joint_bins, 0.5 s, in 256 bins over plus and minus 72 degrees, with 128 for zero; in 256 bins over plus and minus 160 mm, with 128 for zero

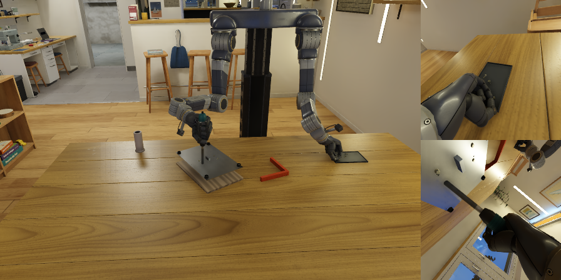R joints 27 22 11 77 -108 75 8, 605 -335 205, 99 -5 -11, 3 99 -17, 0, tips 35 64 103, 20 38 68, 5 37 68, -9 33 64, -22 31 61. L joints -1 18 -14 68 -34 -103 150, 453 284 -1, 33 24 -91, 64 -77 3, 0, tips 18 -40 106, 19 -53 108, 6 -43 74, -10 -40 66, -21 -39 59. Torso joints 619. Base. Camera 1568 -333 677, -90 3 -44, 4 100 -2

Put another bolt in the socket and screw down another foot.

128 128 128 128 128 128 128 0 128 128 128 129 128 128 128 128 128 128 128 128 127 128 129 128 128 128 132 127 125 126 0 128 126 127 128 129 128 128 128 125 128 128 125 129 127 125 128 128 128 128
